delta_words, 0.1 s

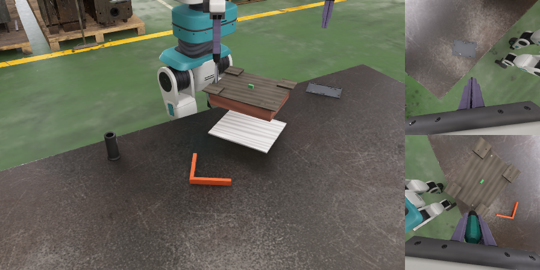R 46 478 1149, 0 100 0, -2 0 -100, 27. L 539 540 1556, 0 100 1, -99 0 16, 2. Base. Camera 802, 0 59 81, 100 0 0

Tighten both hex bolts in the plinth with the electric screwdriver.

R up 1 close 10 L right 0 close 2 B500500500
